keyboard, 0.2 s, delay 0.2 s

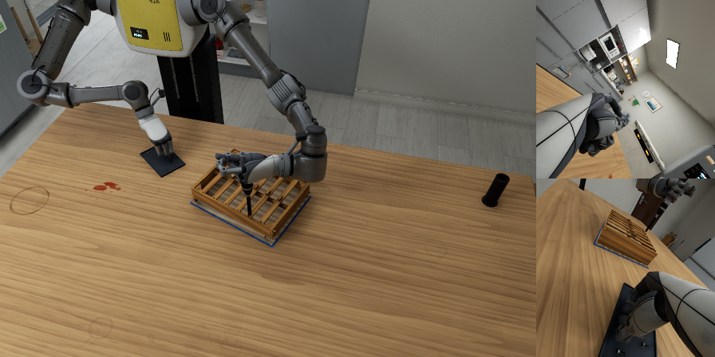R -361 1045 1107, 4 100 3, 57 0 -82, 0, tips 18 41 123, 19 61 124, 7 47 80, -11 44 71. L -120 763 814, -84 -11 53, 53 2 85, 0, tips 25 -82 121, 25 -86 104, 5 -34 64, -12 -33 60. Base. Camera 1816, -1 73 68, 100 1 0

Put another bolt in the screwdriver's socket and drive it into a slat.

R> f1 thumb 0 1 0 index 0 -1 0
